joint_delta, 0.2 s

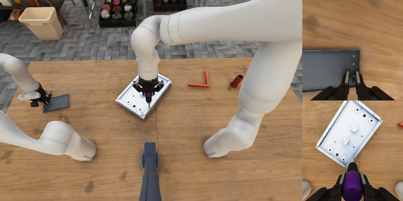R joints 52 17 -7 103 3 59 -60, 277 1 225, 2 1 -100, 0 -100 -1, 31. L joints -79 59 -63 114 74 60 142, 352 626 30, -3 13 -99, -24 96 13, 12. Camera -94 -2 808, 49 -1 -87, -2 -100 0

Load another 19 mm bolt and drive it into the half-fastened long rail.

R499502500506499490501470 L488508495493489496521500
